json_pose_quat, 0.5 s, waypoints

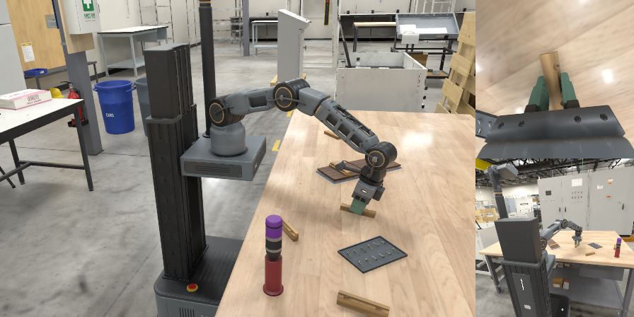R 549 -277 20, -25 8 -97, 31 95 1, 23. Base. Camera 449 -1355 616, -23 89 -38, 97 24 -3
{"arm": {"position": [0.549, -0.277, 0.020], "rotation": [0.129, -0.154, -0.979, -0.023], "gripper": 0.023}, "base": [0.000, 0.000, 0.000]}

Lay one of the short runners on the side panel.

{"arm": {"position": [0.554, -0.258, 0.037], "rotation": [0.130, -0.096, -0.987, -0.015], "gripper": 0.000}}
